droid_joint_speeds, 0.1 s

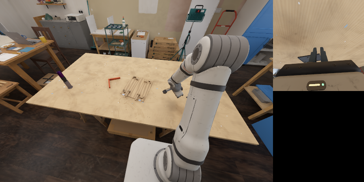R joints 1 27 120 -53 30 109, 553 -93 62, 21 -39 -89, 89 45 2, 12. Torso joints 405. Base. Head 10 48. Camera 1 164 675, 66 12 -74, 18 -98 0

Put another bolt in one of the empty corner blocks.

[0.39, 0.02, 0.09, -1.04, -0.08, 0.64, 0.89, 0.000, 0.000, 0.000, 0.00, 0.00, 0.00]
